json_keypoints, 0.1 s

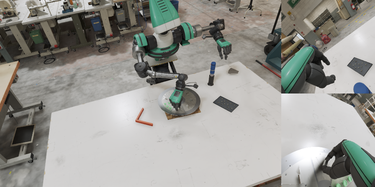R 688 -125 66, 0 1 -100, 63 -78 -1, 5, tips 15 32 124, 16 60 125, 7 45 63, -10 43 56, -22 42 51. L 526 299 268, 42 0 -91, -91 0 -42, 18, tips 15 -24 125, 15 -70 126, 6 -43 74, -10 -40 66, -21 -39 59. Base. Camera 1569 -506 1064, -75 12 -66, 26 96 -13
{"right": {"points": [687.9, -125.9, 185.8, 680.4, -114.8, 65.9, 696.3, -134.3, 65.8], "thumb": [15.4, 32.3, 124.5], "index": [15.8, 60.0, 124.8], "middle": [6.6, 45.0, 62.7], "ring": [-9.8, 42.6, 56.0], "little": [-21.5, 42.2, 50.8]}, "left": {"points": [475.3, 300.0, 377.1, 508.4, 299.5, 260.2, 542.9, 299.5, 276.2], "thumb": [15.0, -23.6, 124.7], "index": [15.0, -69.9, 125.8], "middle": [6.3, -43.3, 74.2], "ring": [-10.0, -40.0, 65.9], "little": [-21.3, -38.8, 59.2]}, "base": [0.0, 0.0, 0.000]}

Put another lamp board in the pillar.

{"right": {"points": [685.4, -125.3, 184.4, 679.3, -116.3, 64.5, 692.2, -131.6, 64.3], "thumb": [15.7, 43.2, 121.5], "index": [17.3, 49.1, 121.2], "middle": [6.6, 45.0, 62.6], "ring": [-9.9, 41.9, 56.5], "little": [-21.0, 41.4, 50.6]}, "left": {"points": [475.5, 299.8, 377.1, 508.5, 299.3, 260.1, 543.3, 299.3, 276.2], "thumb": [14.8, -23.7, 124.7], "index": [15.0, -69.8, 125.8], "middle": [6.3, -43.4, 74.3], "ring": [-10.0, -39.9, 65.8], "little": [-21.3, -39.0, 59.0]}, "base": [0.0, 0.1, 0.000]}
